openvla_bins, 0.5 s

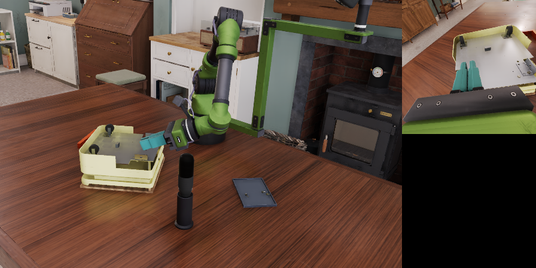R -157 26 1096, -94 28 19, 7 -39 92, 6. Camera 1362, 5 -92 -40

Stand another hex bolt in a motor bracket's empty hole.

128 131 130 128 128 128 1
